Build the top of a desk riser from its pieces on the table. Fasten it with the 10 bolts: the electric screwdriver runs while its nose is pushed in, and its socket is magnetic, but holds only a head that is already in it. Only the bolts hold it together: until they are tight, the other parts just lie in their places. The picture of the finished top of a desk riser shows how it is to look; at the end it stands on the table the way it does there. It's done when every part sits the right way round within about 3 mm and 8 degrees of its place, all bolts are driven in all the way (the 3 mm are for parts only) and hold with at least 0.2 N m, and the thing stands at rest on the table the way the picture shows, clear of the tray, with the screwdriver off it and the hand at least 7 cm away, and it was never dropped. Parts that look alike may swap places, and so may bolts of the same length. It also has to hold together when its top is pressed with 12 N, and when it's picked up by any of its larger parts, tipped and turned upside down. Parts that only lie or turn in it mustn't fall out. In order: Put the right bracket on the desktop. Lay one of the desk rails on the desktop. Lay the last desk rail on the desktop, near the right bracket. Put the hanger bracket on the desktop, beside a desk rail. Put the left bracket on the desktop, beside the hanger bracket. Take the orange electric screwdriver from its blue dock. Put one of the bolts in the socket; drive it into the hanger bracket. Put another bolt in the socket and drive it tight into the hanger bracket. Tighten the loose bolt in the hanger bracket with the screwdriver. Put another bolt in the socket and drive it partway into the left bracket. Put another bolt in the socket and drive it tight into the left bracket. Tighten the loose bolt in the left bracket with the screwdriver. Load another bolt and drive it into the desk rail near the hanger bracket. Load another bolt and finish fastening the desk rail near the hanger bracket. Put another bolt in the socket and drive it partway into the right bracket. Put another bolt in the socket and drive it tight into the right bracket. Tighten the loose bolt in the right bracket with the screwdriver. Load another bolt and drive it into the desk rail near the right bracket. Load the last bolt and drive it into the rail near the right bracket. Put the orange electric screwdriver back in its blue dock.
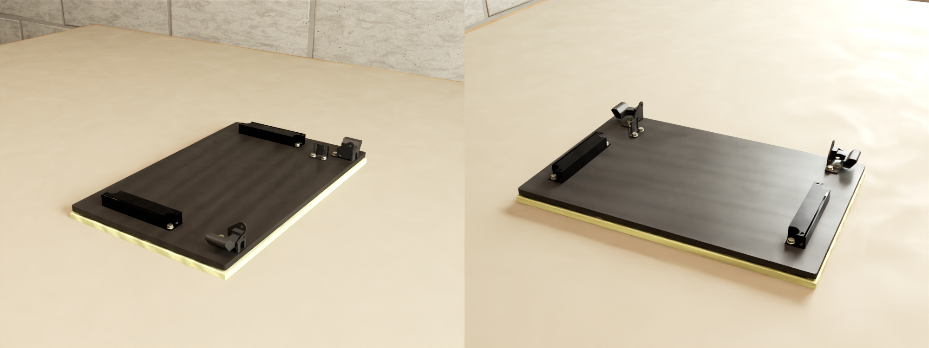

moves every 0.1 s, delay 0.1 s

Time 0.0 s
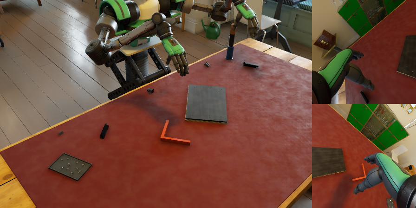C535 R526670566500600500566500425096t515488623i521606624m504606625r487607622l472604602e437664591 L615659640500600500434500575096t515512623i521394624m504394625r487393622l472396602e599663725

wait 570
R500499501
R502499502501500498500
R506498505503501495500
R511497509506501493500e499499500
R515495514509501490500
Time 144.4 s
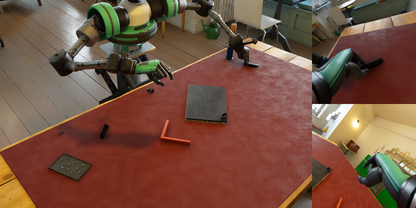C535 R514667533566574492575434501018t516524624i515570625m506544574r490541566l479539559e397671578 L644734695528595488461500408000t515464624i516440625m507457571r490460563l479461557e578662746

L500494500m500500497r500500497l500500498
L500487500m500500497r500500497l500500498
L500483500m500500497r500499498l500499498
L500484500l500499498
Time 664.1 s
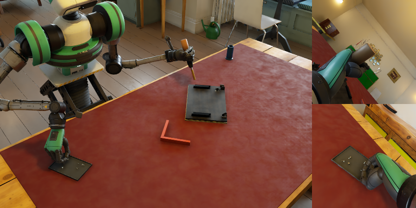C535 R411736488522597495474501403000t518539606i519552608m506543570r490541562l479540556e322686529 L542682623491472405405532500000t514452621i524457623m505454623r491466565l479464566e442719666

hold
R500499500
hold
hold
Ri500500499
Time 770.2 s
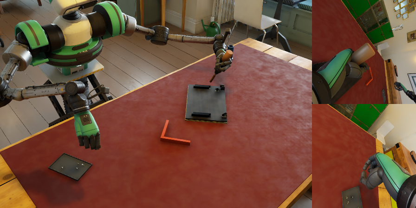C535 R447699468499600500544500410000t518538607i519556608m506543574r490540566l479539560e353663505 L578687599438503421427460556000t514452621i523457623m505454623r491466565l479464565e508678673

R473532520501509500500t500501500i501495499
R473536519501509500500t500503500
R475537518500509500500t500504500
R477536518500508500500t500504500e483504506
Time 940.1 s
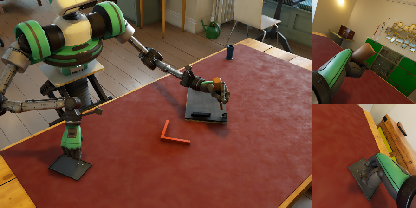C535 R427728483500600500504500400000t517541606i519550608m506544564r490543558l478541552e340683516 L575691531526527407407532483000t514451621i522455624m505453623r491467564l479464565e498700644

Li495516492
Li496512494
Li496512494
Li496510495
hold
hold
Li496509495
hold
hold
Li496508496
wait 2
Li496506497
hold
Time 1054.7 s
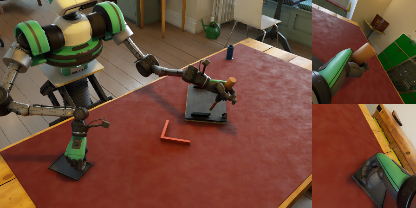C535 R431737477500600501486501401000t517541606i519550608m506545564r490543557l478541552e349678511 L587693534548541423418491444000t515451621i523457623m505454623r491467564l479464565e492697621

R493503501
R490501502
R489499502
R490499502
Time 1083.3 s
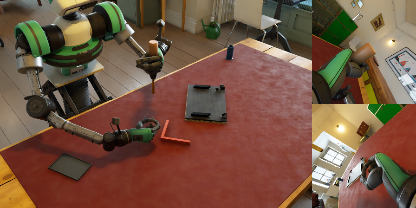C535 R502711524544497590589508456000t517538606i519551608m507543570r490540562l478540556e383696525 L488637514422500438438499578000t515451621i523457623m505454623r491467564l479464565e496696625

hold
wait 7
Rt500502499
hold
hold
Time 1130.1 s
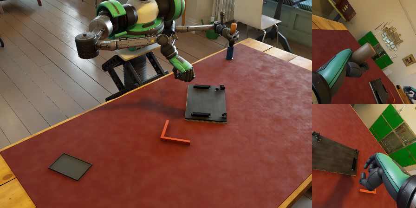C535 R535692571500600500590500457004t518533607i518561608m507544574r490540566l479539560e428648575 L616696704472500404404499528000t515450621i523457623m505454623r491467563l479464565e523705766

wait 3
L500500500500500500500t498488494i495510495m500507495l500497494
Lt496493497i498503499
Lt494513504i502482505m501493501r500499508l501499499
Lt496535507i501458505m501474506r498488539l501498517
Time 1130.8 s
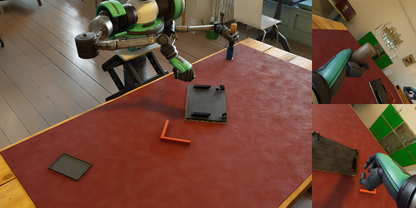C535 R535692571500600500590500457004t518533607i518561608m507544574r490540566l479539560e428648575 L616697704472500404404499528000t515450620i524455624m505453623r491467563l478464565e523705766

Lt498550505i500446501m500453505r496456558l498477539
Lt498549503i497459499m500449503r495436547l493444538
Lt503531497i497476496m498469498r497445520l492440520
Lt502519496i497489496r501472502l496460499
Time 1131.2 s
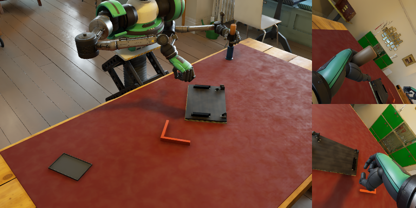C535 R535692571500600500590500457004t518533607i518561608m507544574r490540566l479539560e428648575 L616696704472500404404500528071t513494627i524405627m506410629r486429621l476441606e523705766

Lm499493498r501486498l500484495
Lr501490498l501493497
L499500501l500496498
L501500506l500497498
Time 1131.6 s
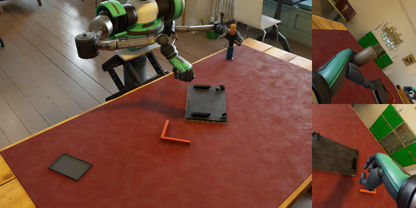C535 R535692571500600500590500457004t518533607i518561608m507544574r490540566l479539560e428648575 L616697704472500404404500528096t515512623i521398625m504395626r487396622l472399604e523705766

L503500512
L506499519
L507499524
L509498529
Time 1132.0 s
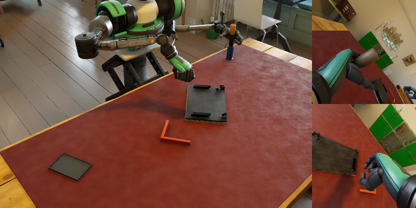C535 R535692571500600500590500457004t518533607i518561608m507544574r490540566l479539560e428648575 L617697709472500404404499528096t515513623i521398625m504394626r487393621l473399604e524704767

L510498532
L511498534
L510498533e512491509
L508498527
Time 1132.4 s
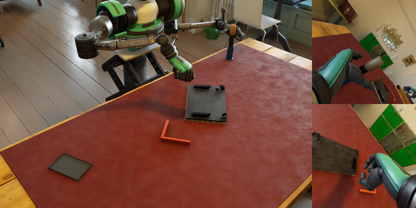C535 R535692571500600500590500457004t518533607i518561608m507544574r490540566l479539560e428648575 L621696722472500404404499528096t515513623i521398625m504394626r487393621l473399604e528703769

L505499520
L503499511
hold
hold
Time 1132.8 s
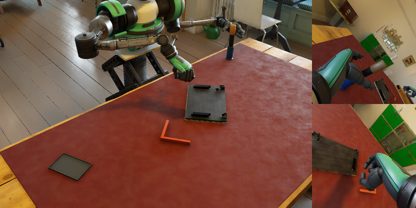C535 R535692571500600500590500457004t518533607i518561608m507544574r490540566l479539560e428648575 L624696730472500404404499528096t515513623i521398625m504394626r487393621l473399604e531700771

hold
hold
hold
hold
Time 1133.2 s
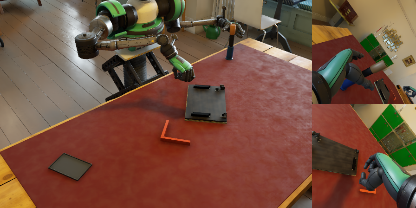C535 R535692571500600500590500457004t518533607i518561608m507544574r490540566l479539560e428648575 L624696730472500404404499528096t515513623i521398625m504394626r487393621l473399604e531700771

hold
hold
hold
hold
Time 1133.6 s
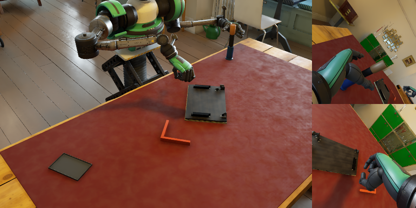C535 R535692571500600500590500457004t518533607i518561608m507544574r490540566l479539560e428648575 L624696730472500404404499528096t515513623i521398625m504394626r487393621l473399604e531700771

done
